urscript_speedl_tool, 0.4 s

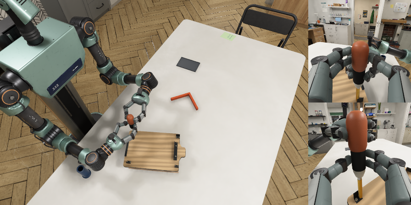R -157 888 464, 66 -2 75, 75 0 -66, 23, tips 0 -22 145, 12 18 146, -12 17 146. L -152 837 475, -37 5 -93, -93 0 37, 27, tips 0 23 145, 12 -21 146, -12 -21 146. Base. Camera 1088, -4 83 56, 100 5 0

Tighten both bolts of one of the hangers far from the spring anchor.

speedl(in_tool([0.011, 0.002, -0.002, 0.00, 0.00, 0.00]), a=5) # right
rq_move(239) # right
set_thumb([0.000, 0.000, 0.000]) # right
set_index([0.000, 0.000, 0.000]) # right
set_middle([0.000, 0.000, 0.000]) # right
speedl(in_tool([0.010, 0.000, 0.000, 0.00, 0.00, 0.00]), a=5) # left
rq_move(230) # left
set_thumb([0.000, 0.000, 0.000]) # left
set_index([0.000, 0.000, 0.000]) # left
set_middle([0.000, 0.000, 0.000]) # left
set_base([0.000, 0.000, 0.000])
